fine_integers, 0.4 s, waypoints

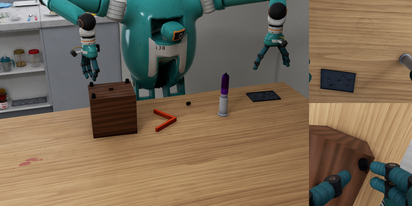R 340 -407 991, 0 0 -100, -93 -36 0, 24, tips 0 -21 145, 12 20 146, -12 20 146. L 491 361 1012, 0 1 -100, 0 -100 -1, 126, tips 0 75 145, 12 -74 147, -12 -74 147. Base. Camera 1937 -558 1650, -86 23 -45, 26 96 -1
33981,-40732,99133,25939,-17697,3,2408,0,-2113,14533,1151,2009,14635,-1151,2001,14619,49057,36114,101220,-31348,21,-29,12610,0,7514,14545,1151,-7407,14654,-1152,-7407,14654,0,0,0

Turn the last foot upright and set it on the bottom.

33467,-36928,101514,28937,-12230,28,2429,0,-2061,14528,1151,2021,14630,-1152,2013,14613,49058,36114,101218,-31366,-42,-60,12610,0,7514,14544,1151,-7407,14654,-1151,-7407,14654,2,1,0
